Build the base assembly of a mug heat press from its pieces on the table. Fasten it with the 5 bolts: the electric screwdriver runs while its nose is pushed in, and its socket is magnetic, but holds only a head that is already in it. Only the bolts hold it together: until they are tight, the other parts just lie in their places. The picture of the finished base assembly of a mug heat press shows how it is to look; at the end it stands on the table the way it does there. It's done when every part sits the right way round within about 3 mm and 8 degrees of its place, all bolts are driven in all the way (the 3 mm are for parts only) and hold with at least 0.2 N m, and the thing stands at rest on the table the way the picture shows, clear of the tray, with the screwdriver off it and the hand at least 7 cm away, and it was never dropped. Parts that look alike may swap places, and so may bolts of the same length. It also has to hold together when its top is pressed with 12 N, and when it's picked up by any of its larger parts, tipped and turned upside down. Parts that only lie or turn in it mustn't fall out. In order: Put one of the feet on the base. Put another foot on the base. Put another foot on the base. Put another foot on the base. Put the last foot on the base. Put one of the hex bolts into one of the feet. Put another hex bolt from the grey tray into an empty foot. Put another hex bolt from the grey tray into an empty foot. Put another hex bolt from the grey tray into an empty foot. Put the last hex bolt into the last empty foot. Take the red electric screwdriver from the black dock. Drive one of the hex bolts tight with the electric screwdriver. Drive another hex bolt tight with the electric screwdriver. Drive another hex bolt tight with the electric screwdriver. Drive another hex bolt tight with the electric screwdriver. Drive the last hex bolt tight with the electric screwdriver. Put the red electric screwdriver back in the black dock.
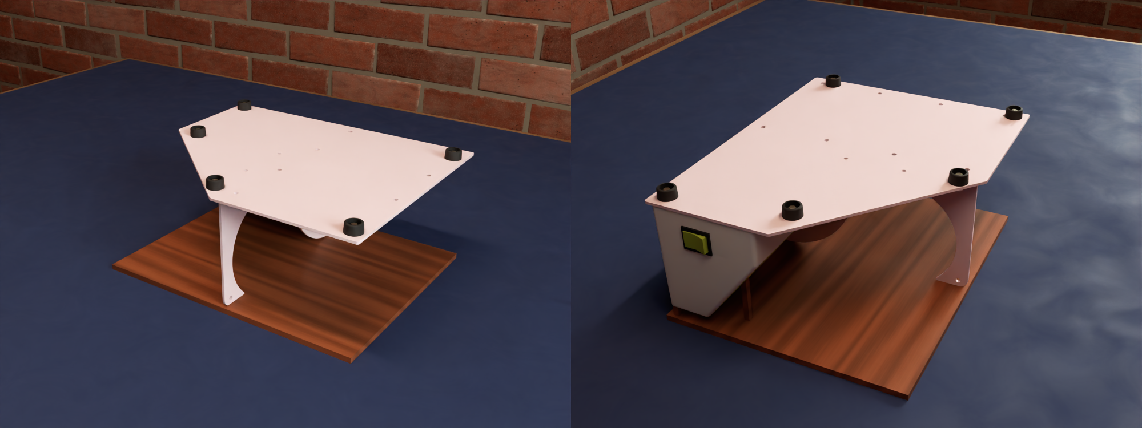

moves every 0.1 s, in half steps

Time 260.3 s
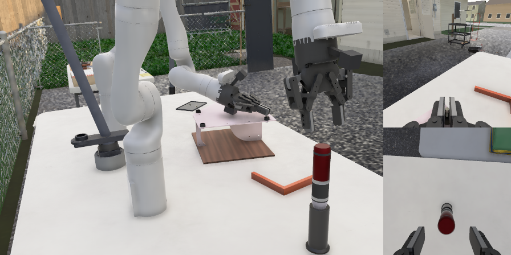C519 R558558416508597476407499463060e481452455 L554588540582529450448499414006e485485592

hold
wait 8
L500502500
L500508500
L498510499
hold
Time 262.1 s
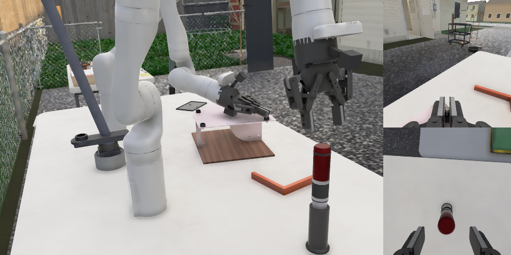C519 R558558416508597476407499463060e481452455 L553589540582529450448499414006e485486591

hold
hold
hold
L502500501500500500508
hold
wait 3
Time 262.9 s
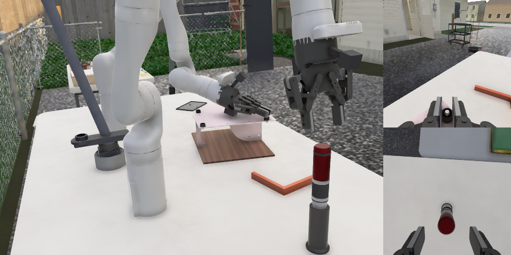C519 R558558416508597476407499463060e481452455 L554589540582529450448499414014e485486591

hold
L497498501
L493494502
L489490506
L480484512
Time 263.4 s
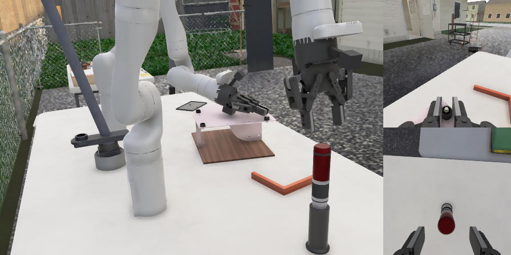C519 R558558416508597476407499463060e481452455 L552588541582529450448499414014e485485592

L474480516
L472480517
L474482516
L481486514
L488490508
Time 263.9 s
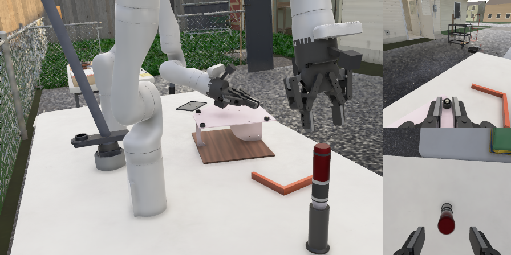C519 R558558416508597476407499463060e481452455 L546583545582529450448499414014e480479594

hold
hold
hold
hold
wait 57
L499500502500500500496
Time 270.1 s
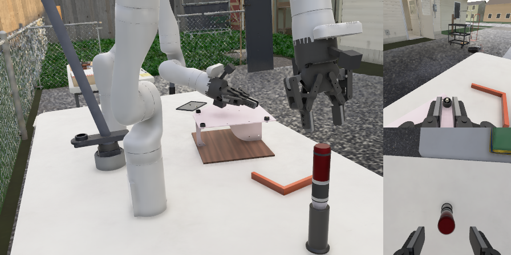C519 R558558416508597476407499463060e481452455 L545583545582529450448499414014e480479595

L500498511499496502500
L501494524498494506500
L501490541497488512500
L502488559495482517500
L504488577494478521500
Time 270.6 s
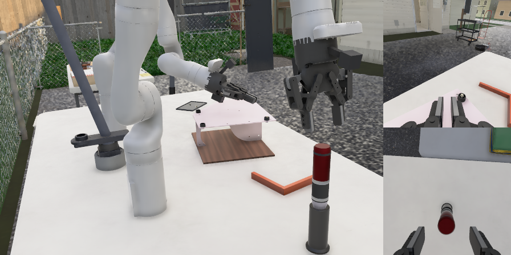C519 R558558416508597476407499463060e481452455 L546581555583536458458492409010e476474600

L504490588495476524500
L500488592494474526500
L495488593493474528500
L495490593494474526500
L493496588492474525500
